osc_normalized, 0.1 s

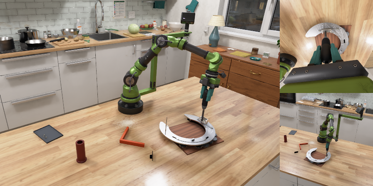R 426 205 199, 0 -16 -99, 100 -2 0, 31. Camera 1101 -796 747, -71 56 -42, 61 79 3

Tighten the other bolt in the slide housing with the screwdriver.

[0.000, 0.000, 0.000, 0.000, 0.000, 0.000, 1.00]
